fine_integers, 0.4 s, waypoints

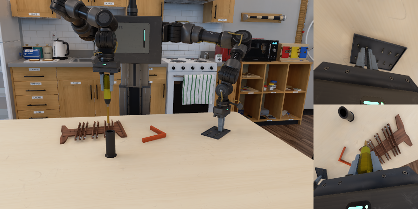R 542 -55 255, 0 0 -100, -17 -99 0, 29. L 375 500 19, 0 0 -100, 82 -58 0, 8. Base. Camera 1677 187 503, -96 -2 -27, -3 100 2
54193,-5536,25453,-31294,2623,-37,2863,37505,49975,1855,-27876,-14448,3,800,0,0,0

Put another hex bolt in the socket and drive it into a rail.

54163,-5531,25559,-31293,2624,-43,0,37506,49867,1516,-27864,-14491,-15,900,-22,1,2
